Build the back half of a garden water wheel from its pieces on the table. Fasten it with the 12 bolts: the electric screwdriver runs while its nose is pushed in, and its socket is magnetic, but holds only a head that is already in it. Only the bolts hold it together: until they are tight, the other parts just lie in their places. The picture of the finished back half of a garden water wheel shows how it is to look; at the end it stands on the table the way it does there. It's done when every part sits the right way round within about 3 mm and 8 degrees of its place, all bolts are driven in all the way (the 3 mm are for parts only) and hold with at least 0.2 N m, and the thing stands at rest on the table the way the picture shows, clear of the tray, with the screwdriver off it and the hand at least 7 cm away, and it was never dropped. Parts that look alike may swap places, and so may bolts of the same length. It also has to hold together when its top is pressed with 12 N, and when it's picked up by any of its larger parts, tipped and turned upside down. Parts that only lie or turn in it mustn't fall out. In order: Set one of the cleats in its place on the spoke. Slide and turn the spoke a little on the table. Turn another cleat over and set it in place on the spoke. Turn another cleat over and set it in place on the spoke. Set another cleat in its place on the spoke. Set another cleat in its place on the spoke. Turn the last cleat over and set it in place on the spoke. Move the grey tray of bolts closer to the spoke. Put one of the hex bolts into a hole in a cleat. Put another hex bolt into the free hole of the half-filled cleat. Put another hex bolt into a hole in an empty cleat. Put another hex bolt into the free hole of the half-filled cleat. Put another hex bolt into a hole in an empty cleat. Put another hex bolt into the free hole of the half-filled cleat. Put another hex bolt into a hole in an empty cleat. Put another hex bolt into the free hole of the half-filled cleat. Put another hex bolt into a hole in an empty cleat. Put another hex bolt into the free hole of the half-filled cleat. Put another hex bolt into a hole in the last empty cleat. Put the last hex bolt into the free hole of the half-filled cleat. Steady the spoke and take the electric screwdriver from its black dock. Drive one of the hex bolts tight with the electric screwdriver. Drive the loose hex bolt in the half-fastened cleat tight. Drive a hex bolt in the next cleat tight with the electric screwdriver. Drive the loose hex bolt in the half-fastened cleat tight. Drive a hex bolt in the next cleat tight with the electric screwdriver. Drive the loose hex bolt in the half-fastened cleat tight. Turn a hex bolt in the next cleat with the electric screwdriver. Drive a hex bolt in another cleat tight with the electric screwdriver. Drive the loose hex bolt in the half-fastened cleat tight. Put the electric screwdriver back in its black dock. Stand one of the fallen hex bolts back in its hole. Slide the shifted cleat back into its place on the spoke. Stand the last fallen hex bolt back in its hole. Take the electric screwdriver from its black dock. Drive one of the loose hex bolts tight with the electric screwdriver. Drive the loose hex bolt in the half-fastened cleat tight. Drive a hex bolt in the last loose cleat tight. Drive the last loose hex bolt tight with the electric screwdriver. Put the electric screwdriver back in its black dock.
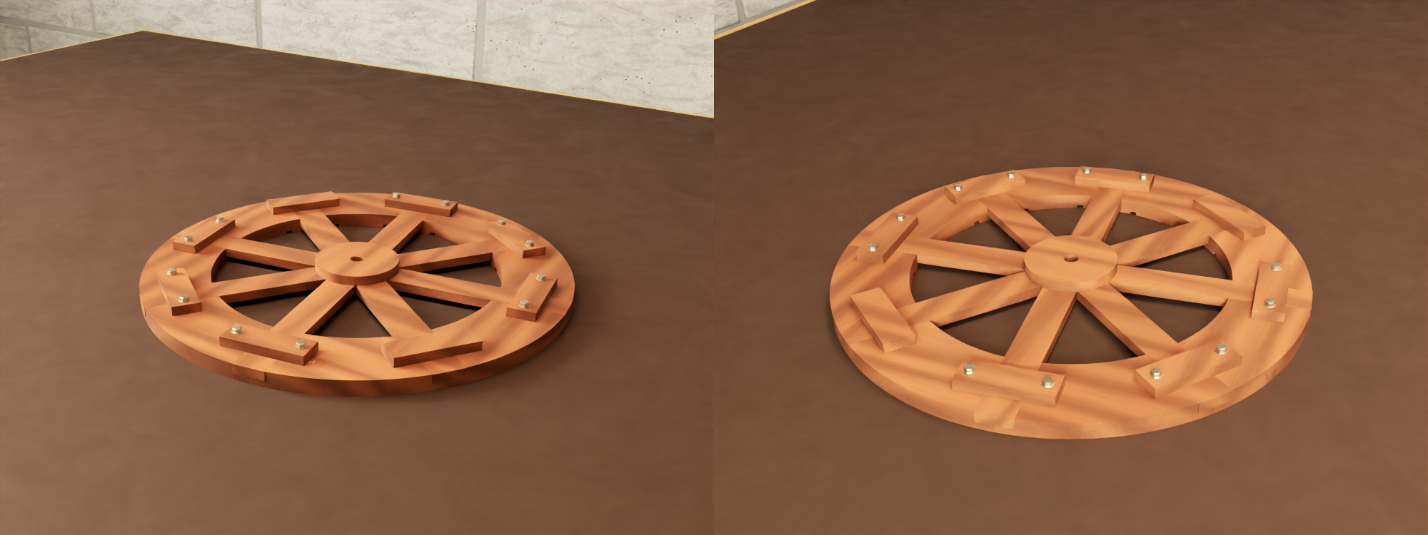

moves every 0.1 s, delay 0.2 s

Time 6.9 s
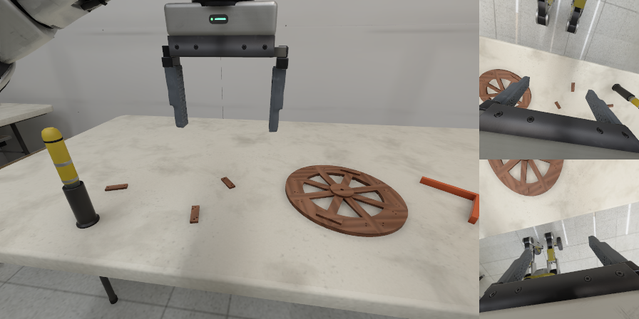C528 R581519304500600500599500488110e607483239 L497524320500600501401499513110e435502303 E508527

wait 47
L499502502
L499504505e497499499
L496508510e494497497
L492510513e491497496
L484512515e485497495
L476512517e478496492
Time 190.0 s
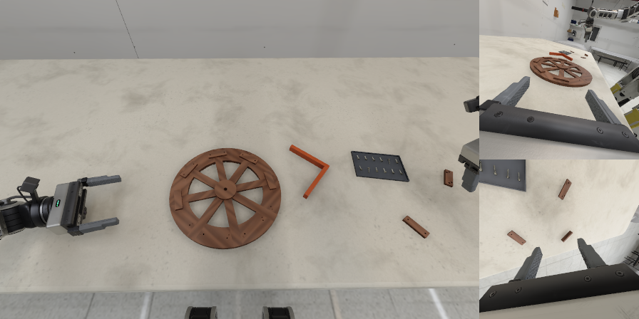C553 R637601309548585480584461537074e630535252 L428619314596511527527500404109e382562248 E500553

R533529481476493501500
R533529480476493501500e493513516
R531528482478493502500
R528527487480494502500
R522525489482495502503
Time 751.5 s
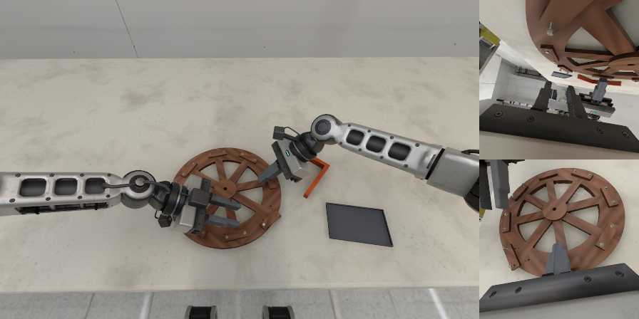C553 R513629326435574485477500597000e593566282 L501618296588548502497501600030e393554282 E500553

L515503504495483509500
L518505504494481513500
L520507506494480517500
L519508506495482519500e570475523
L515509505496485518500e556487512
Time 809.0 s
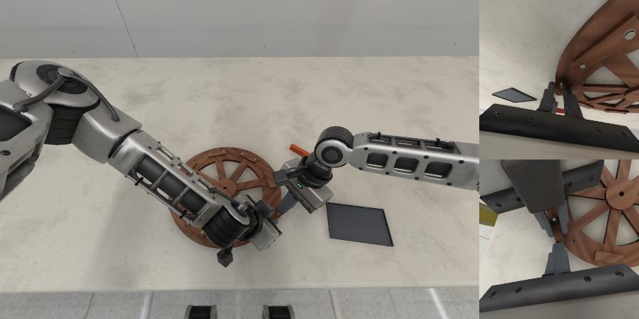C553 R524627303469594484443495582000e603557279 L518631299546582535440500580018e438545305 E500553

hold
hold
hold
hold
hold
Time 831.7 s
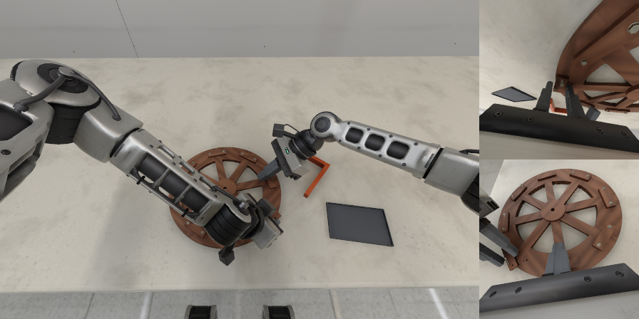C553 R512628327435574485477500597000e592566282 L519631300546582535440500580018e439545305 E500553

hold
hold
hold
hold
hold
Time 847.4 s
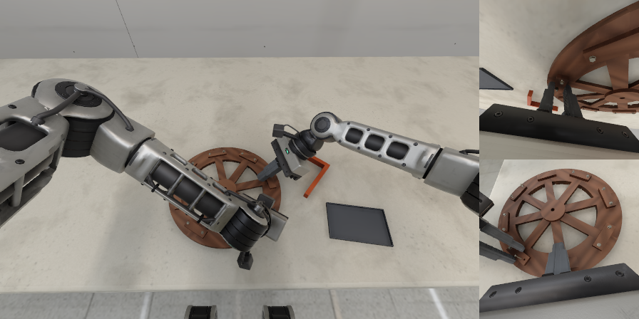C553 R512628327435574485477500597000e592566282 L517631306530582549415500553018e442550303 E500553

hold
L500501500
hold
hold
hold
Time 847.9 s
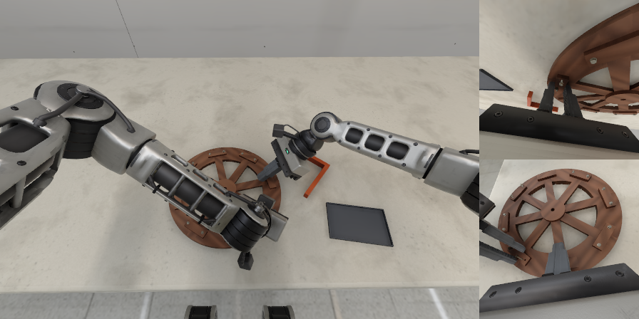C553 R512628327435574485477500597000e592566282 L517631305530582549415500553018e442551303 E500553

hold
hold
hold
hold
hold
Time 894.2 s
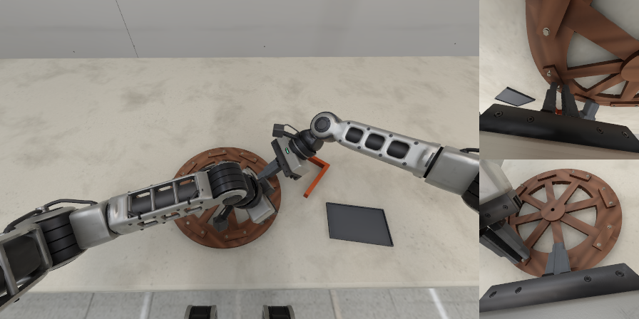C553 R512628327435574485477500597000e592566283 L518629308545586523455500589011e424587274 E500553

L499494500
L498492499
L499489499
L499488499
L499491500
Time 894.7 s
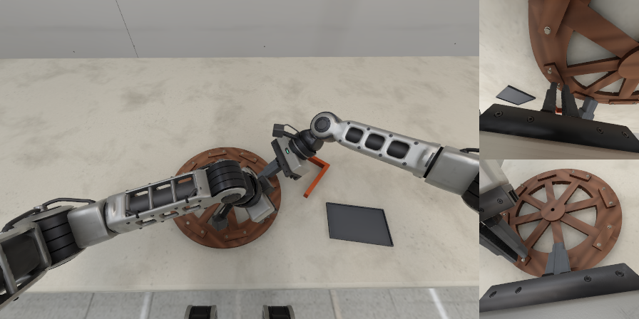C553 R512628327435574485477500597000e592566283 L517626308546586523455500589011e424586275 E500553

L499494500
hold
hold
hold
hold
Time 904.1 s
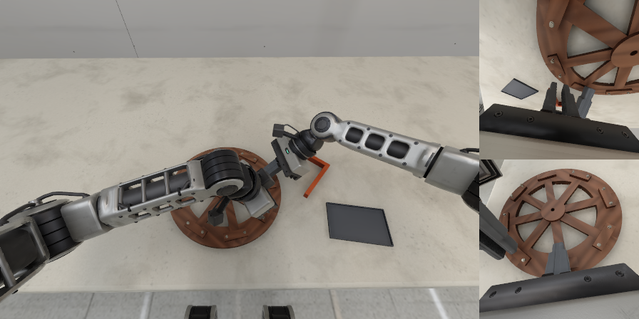C553 R512628327435574485477500597000e592566283 L515617308545587521456501590015e422584277 E500553

L467478496500503504500
L459480495500503504507
L454482495499502503500
L452485495499502504507
L452487495500503504500
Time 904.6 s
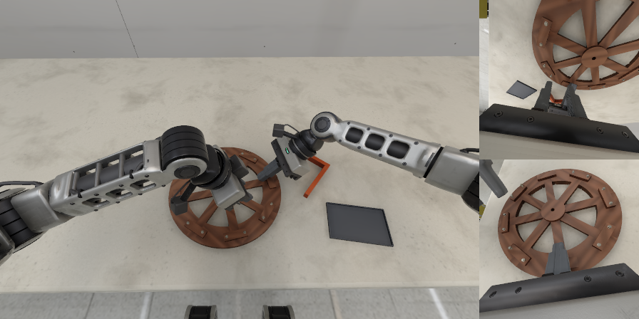C553 R512628327435574485477500597000e592566283 L494606306540589519460498592035e407576277 E500553

L452488494499503504507
L452488494499503504500
L453488495499503504507
L455487495499503504500
L455485494499503504507
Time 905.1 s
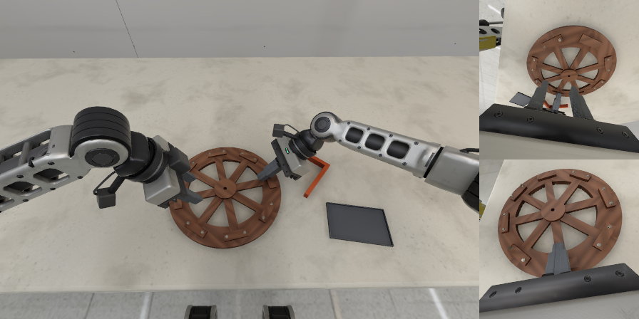C553 R512628327435574485477500597000e592566283 L467599303534592517465496594049e386563266 E500553

L453486493499503504500
L451488493499502503507
L451487493499502503500
L451485494500503504506
L451484495500503504500
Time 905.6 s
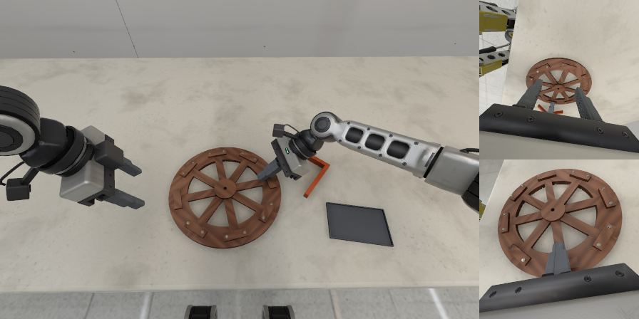C553 R512628327435574485477500597000e592566283 L443592300529595514470495595063e370541248 E500553

L452484494499503504505
L452486494499503504500
L452488495499503504500e503469471
L451490495499503503500
L450492495499503503500
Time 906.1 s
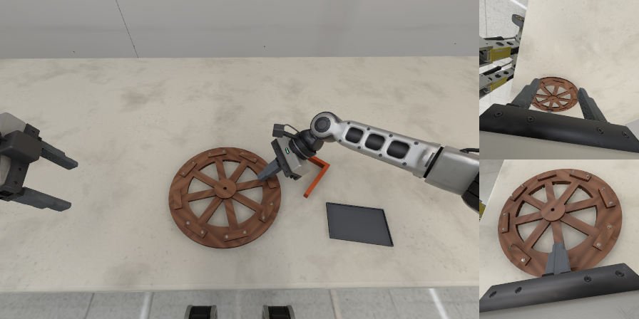C553 R512628327435574485477500597000e592566283 L417584297523597512476494597074e368518229 E500553

L451492494499503504500
L452492493498503504505
L451493494498503504500
L449493496499503504497
L450492496499503504500
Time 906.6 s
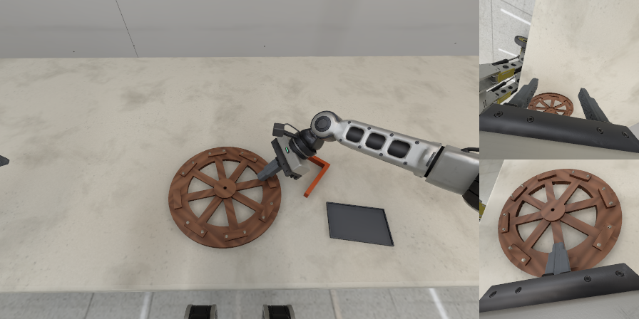C553 R512627327435574485477500597000e592565283 L389578294518598508481495598079e371509219 E500553

L451491496499503504500
L452490496499502504500
L452490496499502504500
L452492496498503504500
L453493495498503504500
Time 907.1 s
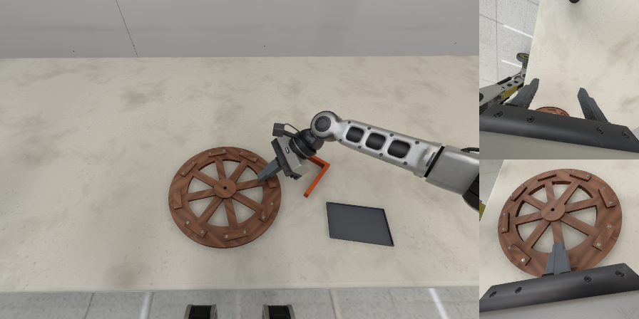C553 R512627327435574485477500597000e592565283 L362573292511599506487495599076e372508219 E500553

L453493494499503504500
L452492493499503504500
L451493495499503504500
L452495497498503504500
L457499497498503504500
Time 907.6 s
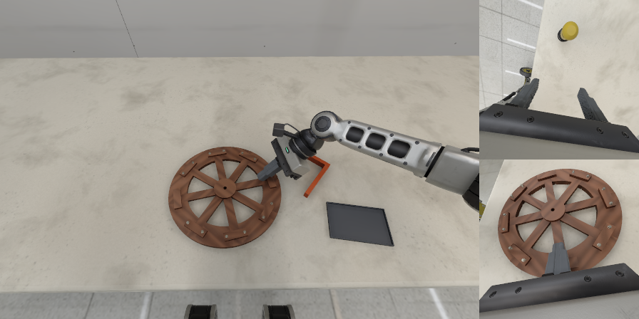C553 R512627327435574485477500597000e592565283 L335569289505600503493497600076e369513225 E500553

L465503497499502503500
L474504497499501503500
L481505497499501502500
L490505499
L497505500
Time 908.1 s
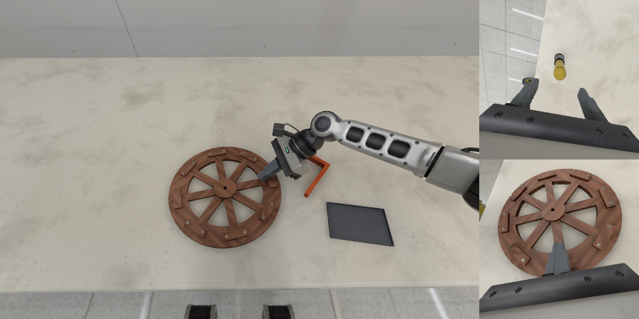C553 R512627327435575485477500597000e592565283 L317570286502600501497499600076e368525236 E500553

L499502500
L500500500500500501500
hold
hold
hold
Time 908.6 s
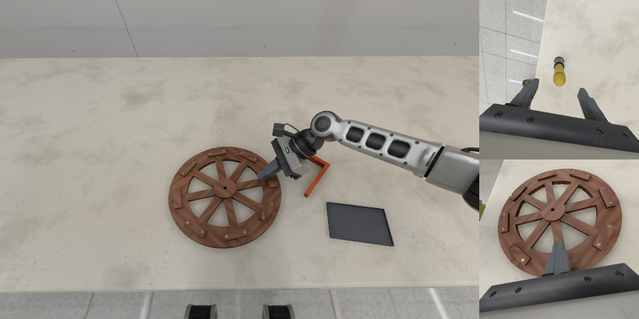C553 R512627327435574485477500597000e592565283 L317571286500600500497500600076e368525236 E500553

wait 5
L500501500500500500494
L499504500
L499508500500500500488
L499517501
L499524501500500500493
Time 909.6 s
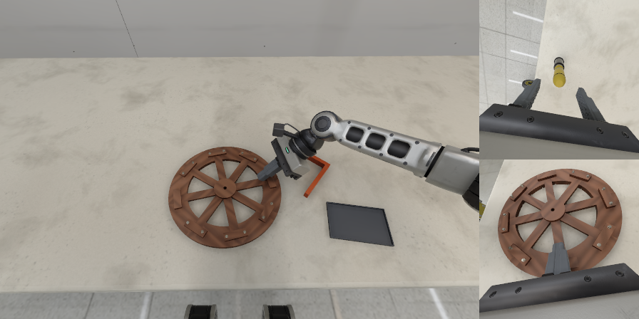C553 R512627327435574485477500597000e592565283 L317573286500600501497499600058e368525236 E500553

L499528500
L499529500500500500494
L500529500
L501528501
L500523501
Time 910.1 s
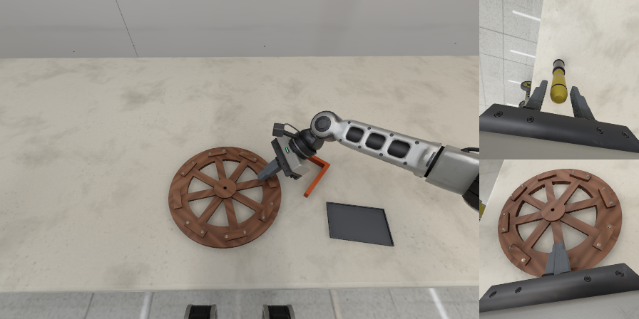C553 R512627327435574485477500597000e592565283 L316588287501600500497500600045e368527237 E500553

L500517500
L501510499
L501505500500500501503
hold
L500500500500501500496
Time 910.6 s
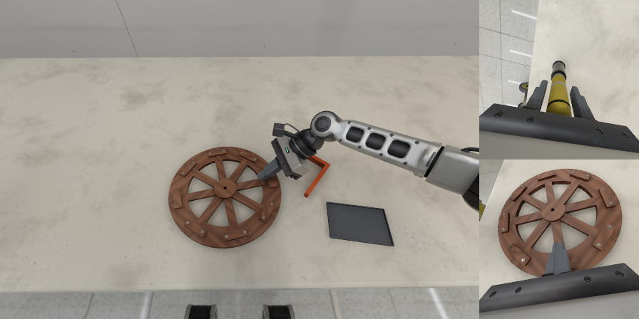C553 R512627327435574485477500597000e592565283 L317597287500600500497500600048e368529237 E500553

L500500500500501500460
L500500500500500500460
L500500501500500500490
L500500501500500500490
L500500501501500500490
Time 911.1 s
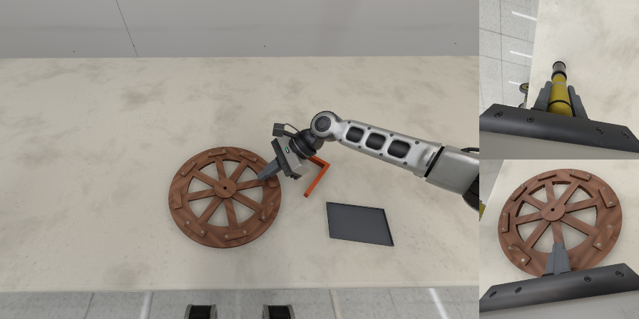C553 R512627327435574485477500597000e592565283 L317597287500600500498500600029e368529237 E500553

hold
hold
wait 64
R500501500
R500502499
R500504499
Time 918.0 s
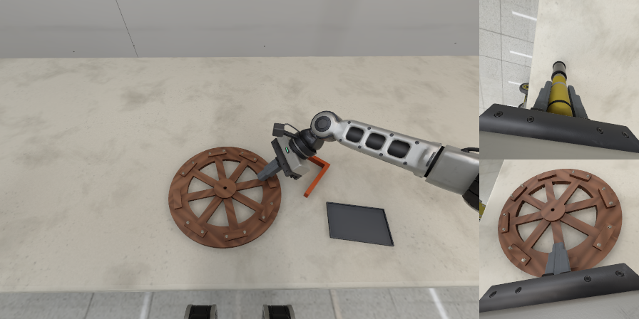C553 R512628327435574485477500597000e592565283 L317597286500600500498500600029e368528237 E500553

R500505500
R500505500
R500505500
R500505500
R499504500
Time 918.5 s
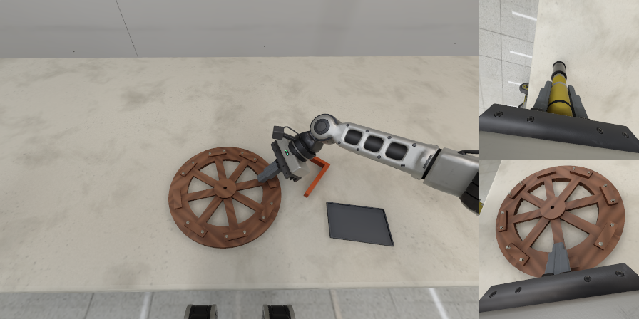C553 R512630327435575485477500597000e592567282 L317597286500600500498500600029e368528237 E500553

R500504499
R500505499
R501507499
R501509499
R501510498
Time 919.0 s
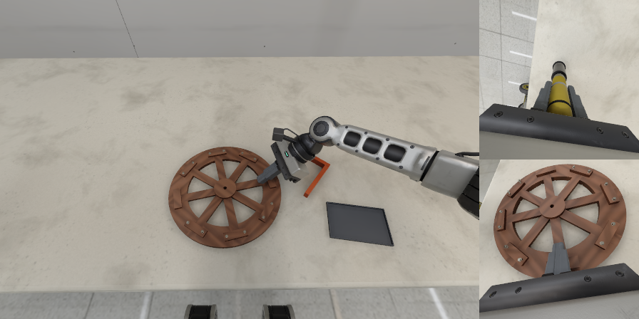C553 R512631327434574485477499597000e591567282 L317597287500600500498500600029e368529237 E500553

R501511498
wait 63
L500499501
L500497501
L500491501
L499485501
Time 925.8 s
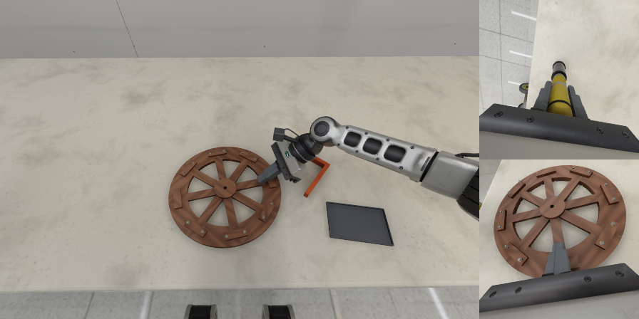C553 R512631327434573485477499597000e591567282 L317596287500600501498499600029e368528237 E500553

L499477501
L500471501
L501464502
L502461501
L505462502
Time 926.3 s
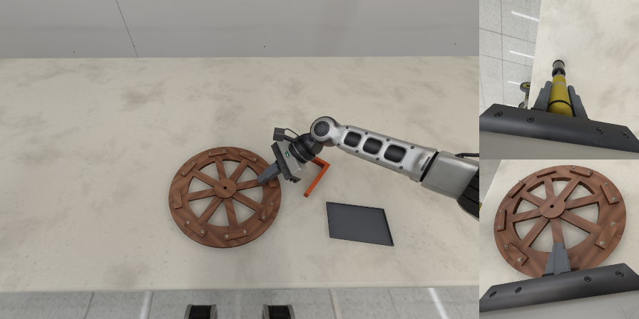C553 R512631327434573485477499597000e591567282 L317585287500600501498499600029e368525236 E500553

L510465505
L518473509
L525482512
L533491514
L540498517
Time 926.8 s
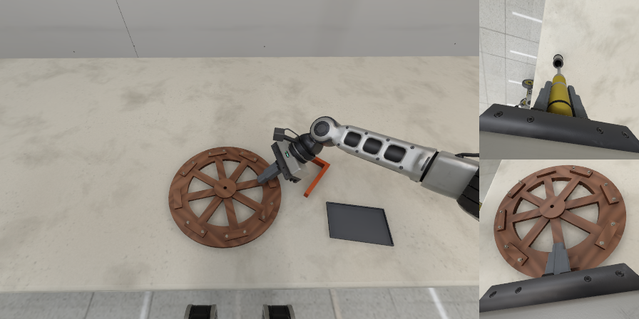C553 R512631327434573485477499597000e591567282 L323567289500600501498499600029e368521233 E500553

L546503518
L548504520
L548505521
L549505523500500499500
L547506521
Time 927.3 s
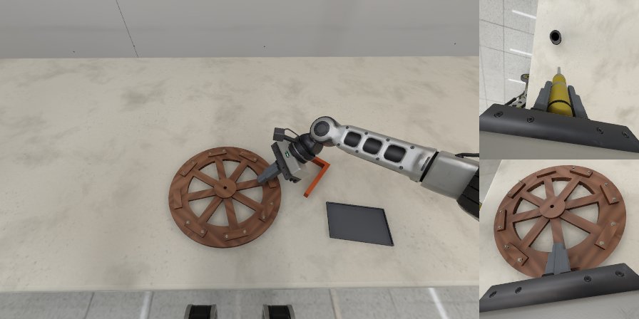C553 R512631327434573485477499597000e591568282 L346567298499600501497499600029e368517230 E500553

L545507520
L546508518
L548509516
L548510515e502522520
L548511514
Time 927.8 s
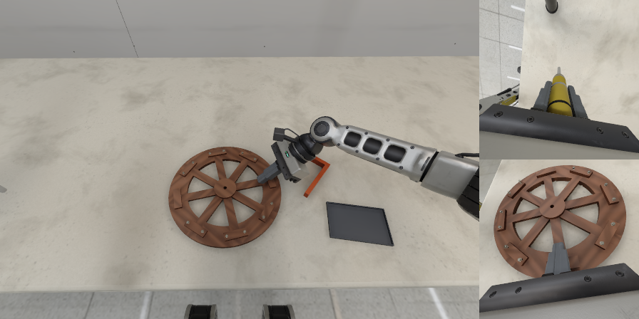C553 R512631327434573485477499597000e591567282 L372571308500600501497499600029e368528239 E500553

L548514513
L548515513e508526527
L548515512
L547513512
L548513512e515517530
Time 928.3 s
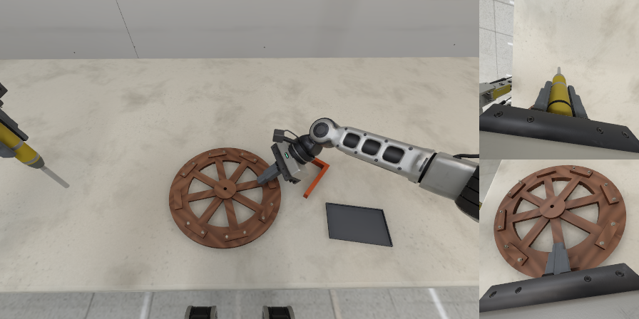C553 R512632327434573485477499597000e591568282 L399579315500600501497499600029e372543253 E500553

L550512512e515509531
L552509510500500499500e516505532
L552505507e517500532
L551502505e519497532
L551501504e522496532
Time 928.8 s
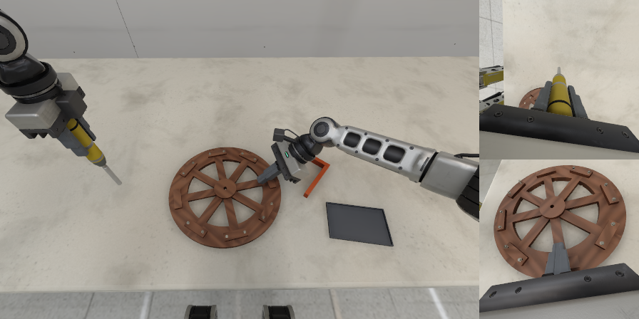C553 R512631327434573485477499597000e591568282 L429585321500600501497499600029e381548270 E500553

L552500503e525495533
L552500502e528494533
L553501501e531495532
L554502500e535494530
L553501498
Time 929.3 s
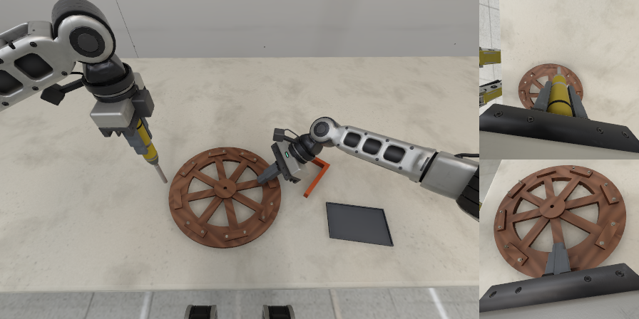C553 R512631327434573485477499597000e591568282 L455585321500600501497499600029e396545288 E500553

L551499496
L550498492e538491522
L550498490
L549496489e541493516
L549495488
